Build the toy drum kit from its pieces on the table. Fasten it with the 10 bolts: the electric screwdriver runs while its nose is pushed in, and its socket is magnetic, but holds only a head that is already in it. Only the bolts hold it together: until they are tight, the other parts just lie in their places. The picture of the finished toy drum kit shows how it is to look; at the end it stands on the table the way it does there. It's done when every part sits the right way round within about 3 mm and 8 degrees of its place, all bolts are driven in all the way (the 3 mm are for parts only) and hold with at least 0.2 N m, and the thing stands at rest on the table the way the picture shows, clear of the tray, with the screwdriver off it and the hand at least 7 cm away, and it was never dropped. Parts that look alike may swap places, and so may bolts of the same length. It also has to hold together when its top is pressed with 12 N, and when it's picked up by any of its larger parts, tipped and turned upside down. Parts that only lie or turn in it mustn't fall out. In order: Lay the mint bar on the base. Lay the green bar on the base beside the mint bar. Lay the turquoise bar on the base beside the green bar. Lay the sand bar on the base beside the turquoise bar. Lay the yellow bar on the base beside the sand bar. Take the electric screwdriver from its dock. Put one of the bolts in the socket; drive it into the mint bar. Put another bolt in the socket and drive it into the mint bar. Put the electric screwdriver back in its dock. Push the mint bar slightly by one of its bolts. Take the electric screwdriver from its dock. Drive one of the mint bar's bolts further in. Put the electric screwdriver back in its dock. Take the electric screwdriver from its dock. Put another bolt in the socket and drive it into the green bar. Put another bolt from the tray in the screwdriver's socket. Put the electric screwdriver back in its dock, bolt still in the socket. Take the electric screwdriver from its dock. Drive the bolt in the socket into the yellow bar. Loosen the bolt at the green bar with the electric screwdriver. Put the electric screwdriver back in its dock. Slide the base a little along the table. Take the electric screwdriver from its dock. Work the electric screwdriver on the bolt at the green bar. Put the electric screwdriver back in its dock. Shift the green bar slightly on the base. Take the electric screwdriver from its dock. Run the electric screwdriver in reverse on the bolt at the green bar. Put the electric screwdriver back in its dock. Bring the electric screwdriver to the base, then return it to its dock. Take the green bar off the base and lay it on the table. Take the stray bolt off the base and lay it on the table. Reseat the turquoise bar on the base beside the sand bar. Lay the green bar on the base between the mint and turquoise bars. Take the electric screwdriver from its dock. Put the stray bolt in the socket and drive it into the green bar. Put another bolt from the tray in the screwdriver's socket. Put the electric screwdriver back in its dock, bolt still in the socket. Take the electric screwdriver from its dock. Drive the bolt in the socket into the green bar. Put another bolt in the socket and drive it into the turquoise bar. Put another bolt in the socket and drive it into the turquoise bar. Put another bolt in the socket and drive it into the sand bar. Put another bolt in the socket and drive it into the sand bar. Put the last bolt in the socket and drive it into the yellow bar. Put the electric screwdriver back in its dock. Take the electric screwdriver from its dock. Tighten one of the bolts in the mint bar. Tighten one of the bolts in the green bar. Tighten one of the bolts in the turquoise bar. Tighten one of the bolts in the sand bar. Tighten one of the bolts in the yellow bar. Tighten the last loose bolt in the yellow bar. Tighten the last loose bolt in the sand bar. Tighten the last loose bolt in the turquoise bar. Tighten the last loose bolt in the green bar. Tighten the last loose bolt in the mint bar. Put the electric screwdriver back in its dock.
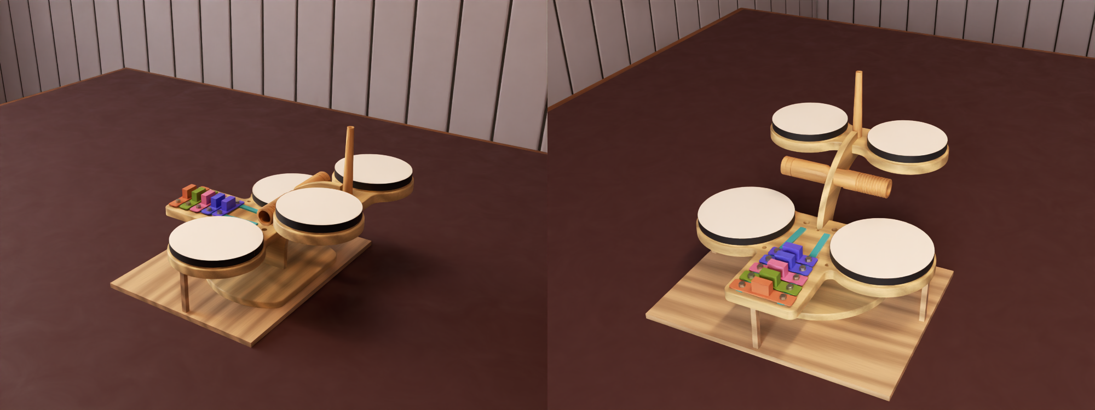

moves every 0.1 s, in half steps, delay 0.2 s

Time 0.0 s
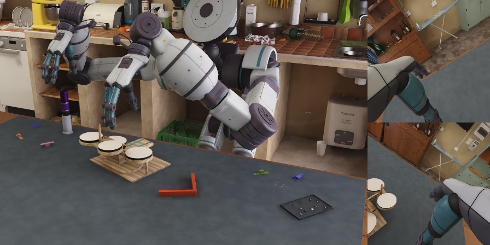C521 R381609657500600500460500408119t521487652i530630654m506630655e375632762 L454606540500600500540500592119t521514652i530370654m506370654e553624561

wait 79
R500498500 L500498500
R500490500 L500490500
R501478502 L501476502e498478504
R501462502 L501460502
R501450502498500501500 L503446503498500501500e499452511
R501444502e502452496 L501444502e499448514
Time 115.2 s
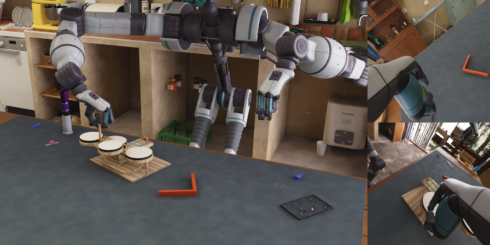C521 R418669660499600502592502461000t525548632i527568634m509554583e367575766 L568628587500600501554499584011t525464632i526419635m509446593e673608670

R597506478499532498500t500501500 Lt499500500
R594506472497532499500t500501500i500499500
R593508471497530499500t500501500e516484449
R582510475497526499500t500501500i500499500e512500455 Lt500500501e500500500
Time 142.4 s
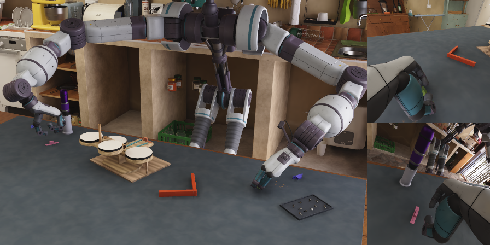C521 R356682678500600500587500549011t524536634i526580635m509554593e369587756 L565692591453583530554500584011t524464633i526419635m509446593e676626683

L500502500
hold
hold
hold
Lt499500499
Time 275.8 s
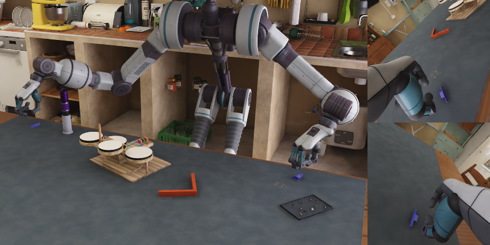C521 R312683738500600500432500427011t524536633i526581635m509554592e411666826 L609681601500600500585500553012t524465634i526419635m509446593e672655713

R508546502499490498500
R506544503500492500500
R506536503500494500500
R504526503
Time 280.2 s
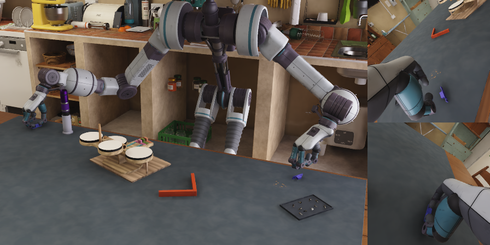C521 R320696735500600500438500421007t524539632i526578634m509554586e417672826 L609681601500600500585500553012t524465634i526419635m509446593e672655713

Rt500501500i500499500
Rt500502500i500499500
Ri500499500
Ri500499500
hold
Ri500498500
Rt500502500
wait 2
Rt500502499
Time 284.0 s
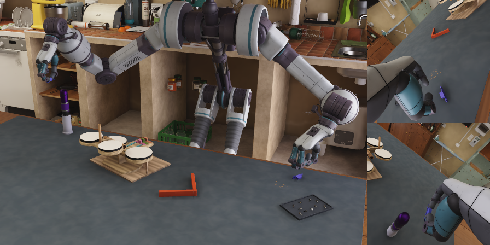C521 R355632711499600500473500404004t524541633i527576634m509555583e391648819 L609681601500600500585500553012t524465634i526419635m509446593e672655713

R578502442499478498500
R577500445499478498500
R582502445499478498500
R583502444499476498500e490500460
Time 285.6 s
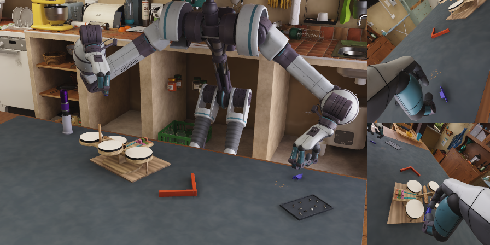C521 R424633665500600501538501407004t525541633i527576634m509555583e386648774 L609681601501600500585499553012t524465634i526419635m509446593e672655713

R576516443497476499500
R564536454499480498500
R552554465499482498500
R540572474499484498500
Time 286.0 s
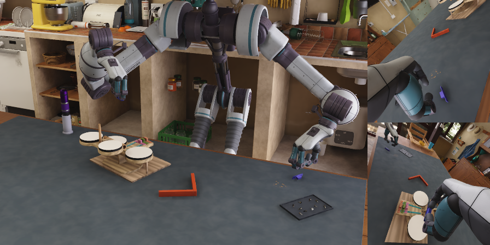C521 R439638655500600501552501415004t525541633i527576635m509555583e392651759 L609681601500600500585500553012t524465634i526419635m509446593e672655713

R535586477500484500500
R532596479500484500500
R530600479497482499500e533542514
R527588479497484499500
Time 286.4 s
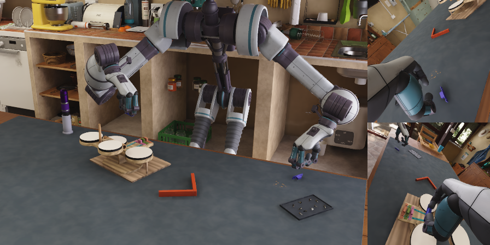C521 R445653650500600501561501421004t525541633i527576635m509555583e398658759 L609681601500600500585500553012t524465634i526419635m509446593e672655713

R524572481498488501500
R518550486500492500500
R512534493500494500500
R506516499
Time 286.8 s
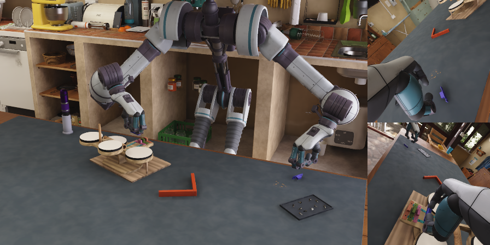C521 R450669646500600501568500427004t525541633i527576635m509555583e403664759 L609681601500600500585500553012t524465634i526419635m509446593e672655713

R503506501
hold
hold
hold
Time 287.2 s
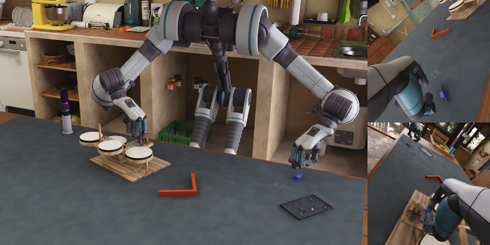C521 R451671646500600500569500428004t525541633i527576635m509555583e404665760 L609681601500600500585500553012t524465634i526419635m509446593e672655713

hold
Ri500498500
hold
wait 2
Ri500497499
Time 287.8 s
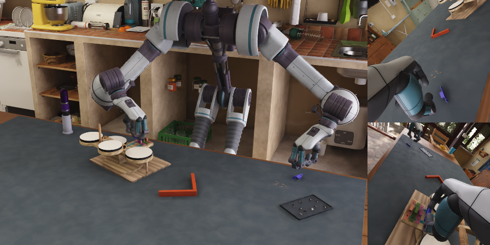C521 R451671646500600500569500428004t525541633i526576635m509555583e404665760 L609681601500600500585500553012t524465634i526419635m509446593e672655713

hold
hold
Rt500503499
hold
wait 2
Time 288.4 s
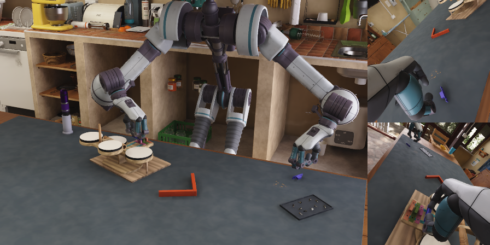C521 R451671646500600500569500428004t524541633i527575635m509555583e404665760 L609681601500600500585500553012t524465634i526419635m509446593e672655713

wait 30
R500504500
R500510500
R498518501
R499524503
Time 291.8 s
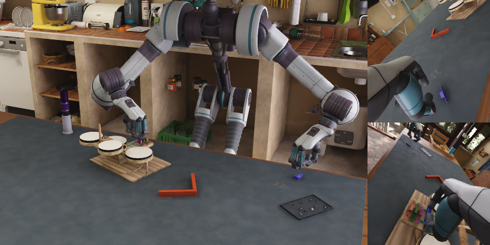C521 R451672646500600501569500428004t524541633i527575635m509555583e404665760 L609681601500600500585500553012t524465634i526419635m509446593e672655713

R500524500
R502520499
R501514497
R499510498
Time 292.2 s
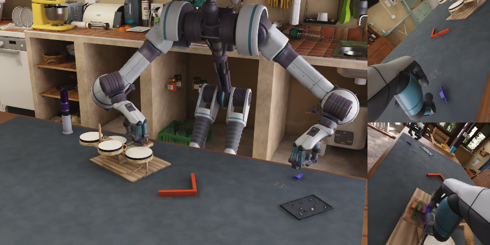C521 R451677646500600500569500428004t524541633i527575635m509555583e405666762 L609681601500600500585500553012t524465634i526419635m509446593e672655713

hold
R498502501
hold
hold
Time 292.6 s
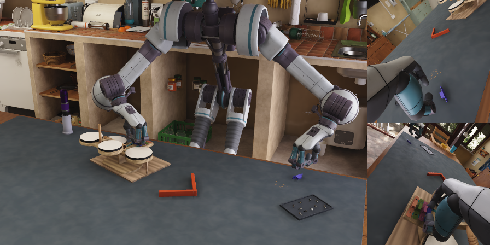C521 R451678646500600500569500428004t524541633i527575635m509555583e405667762 L609681601500600500585500553012t524465634i526419635m509446593e672655713

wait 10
R502500499
R504500498
R503500496
R501502497
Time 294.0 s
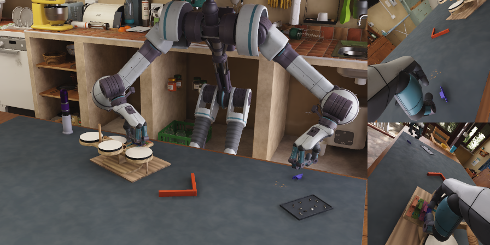C521 R451678646500600500569500428002t524542633i527575635m509555583e405667762 L609681601500600500585500553012t524465634i526419635m509446593e672655713

hold
hold
hold
hold
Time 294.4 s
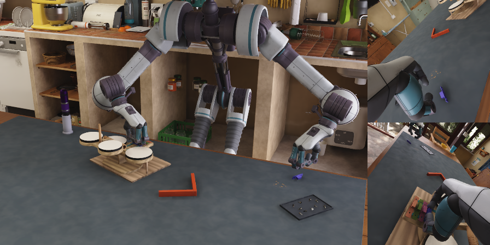C521 R451678646500600500569500428005t524541633i527576635m509555583e405667762 L609681601500600500585500553012t524465634i526419635m509446593e672655713

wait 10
Rt500501500i500499500
Rt500501500i500499500
Rt500499500i500501500
hold
Rt500498500i500502500
hold
Rt500496500i499504500
hold
hold
Ri500501500
hold
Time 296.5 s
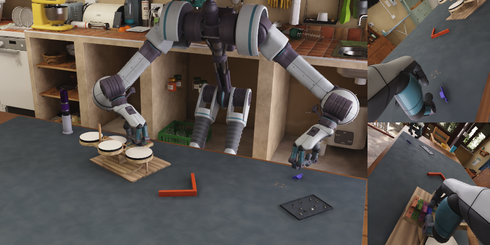C521 R451678646500600500569500428010t524537633i526580635m509555583e405667762 L609681601500600500585500553012t524465634i526419635m509446593e672655713

R499500498
R499498498
R502498499m500500501
R503494501t500499500m500499505
R500488500i500501500m500500507
R497480499m500500507
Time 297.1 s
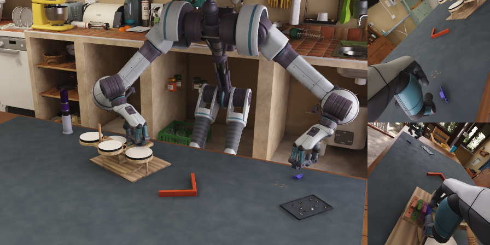C521 R451678645500600500569500428010t524537633i526580635m509555584e405667761 L609681601500600500585500553012t524465634i526419635m509446593e672655713

R497476499
R498476501
R498482501m500500501
R500488500
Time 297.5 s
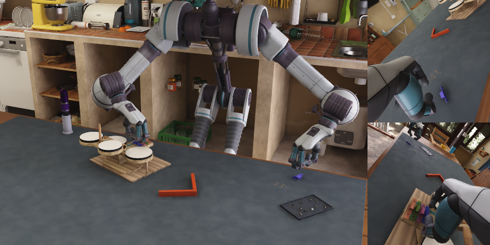C521 R451674645500600500569500428011t524536633i526581635m509555592e404665760 L609681601500600500585500553012t524465634i526419635m509446593e672655713

Rm500500501
hold
hold
hold
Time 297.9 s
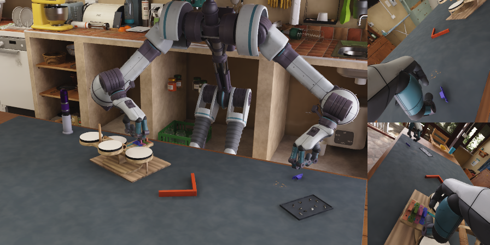C521 R451672645500600500569500428012t524536633i526581635m509555593e404665759 L609681601500600500585500553012t524465634i526419635m509446593e672655713

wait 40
R498496501
R496486500500502500500
R488470504500506500500
R477450508500512500500
R462438514500516500500e482482505
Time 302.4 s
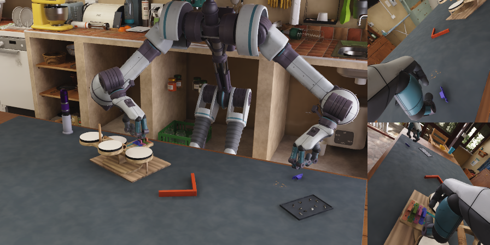C521 R450669646500600500568500426012t524536633i526581635m509555593e403664759 L609681601500600500585500553012t524465634i526419635m509446593e672655713

R448436514500522500500
R436442516500526500500
R421446517500532500500
R411450520500536500500
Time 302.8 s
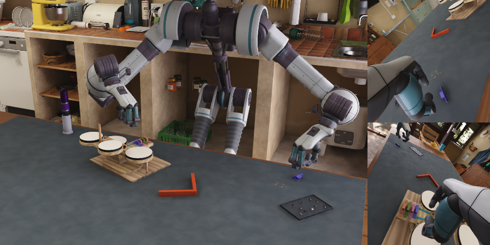C521 R440656649500600500556500417012t524536633i526581635m509555593e398659761 L609681601500600500585500553012t524465634i526419635m509446593e672655713

R411452520500538500500
R413454519500536500500
R412456522500536500500e477478528
R408458524501538502500
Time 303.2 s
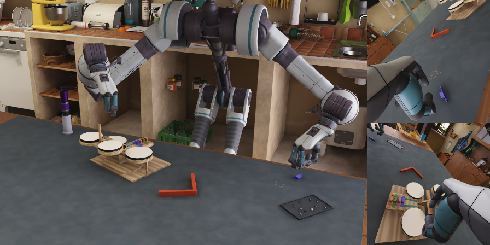C521 R419644653501600500529500404012t524536633i526581635m509555593e392653768 L609681601500600500585500553012t524465634i526419635m509446593e672655713

R408456524501538502500
R408452522501538502500
R409456521501536502500
R417460519499534503500
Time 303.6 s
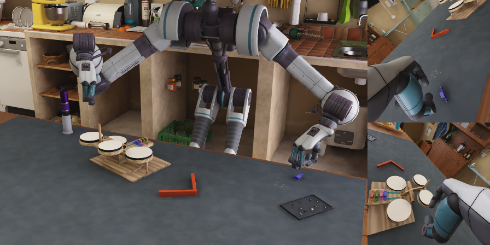C521 R402636658501600500505500400012t524536633i526581635m509555593e386648774 L609681601500600500585500553012t524465634i526419635m509446593e672655713

R430464517501530502500
R441470513501524502500
R459480508500518500500
R476490506498510501500
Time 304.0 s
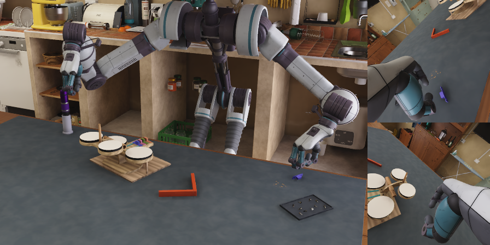C521 R387628661501600500483500401012t524536633i526581635m509555593e383642777 L609681601500600500585500553012t524465634i526419635m509446593e672655713

R490496503
R498498501501500502500
hold
hold
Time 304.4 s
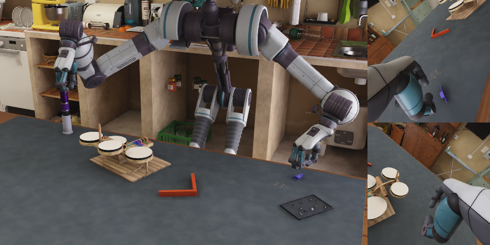C521 R384627662500600499479500402012t524536633i526581635m509555593e382641778 L609681602500600500585500553012t524465634i526419635m509446593e672655713

hold
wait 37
L500502500
L499510503
L501522506
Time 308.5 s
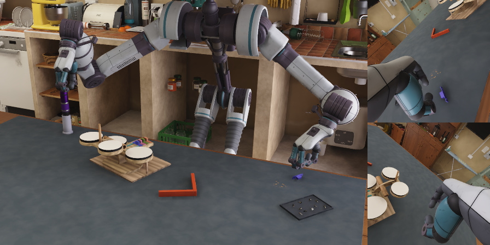C521 R384627662500600500479500402012t524536633i526581635m509555593e382641778 L609681601500600500585500553012t524465634i526419635m509446593e672655713

L500536509
L498546510
L498548508
L498542505
